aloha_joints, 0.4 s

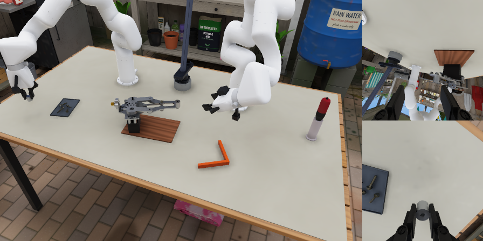R joints -14 22 -23 113 12 47 -74, 495 -635 98, 1 0 -100, 50 -87 0, 24. L joints 26 -8 -44 143 35 86 -131, 327 262 179, -32 -77 -55, 95 -24 -22, 65. Camera 1285 499 881, -72 -28 -64, -37 93 0
[0.446, -0.142, -0.769, 2.494, 0.616, 1.499, -2.280, 0.73, -0.238, 0.390, -0.404, 1.966, 0.215, 0.818, -1.289, 0.27]

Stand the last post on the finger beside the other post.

[0.305, -0.283, -0.743, 2.429, 0.237, 1.545, -1.949, 0.73, -0.098, 0.115, -0.417, 2.149, 0.062, 0.884, -1.066, 0.01]
